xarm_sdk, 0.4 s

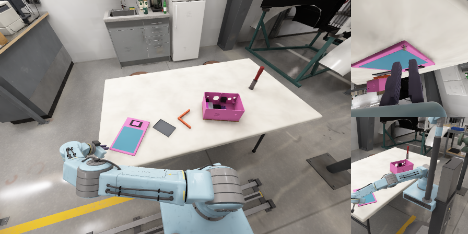R 480 503 813, 42 -43 -80, 75 67 4, 13. Base. Camera 13 166 1565, 61 -16 -78, -25 -97 0
arm.set_servo_cartesian([480.4, 503.3, 812.8, 177.4, 37.2, 130.1])
arm.set_gripper_position(158)
base.move(0.0, 0.0, 0.0)

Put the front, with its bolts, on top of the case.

arm.set_servo_cartesian([511.9, 460.3, 816.8, 191.5, 26.9, 159.2])
arm.set_gripper_position(321)
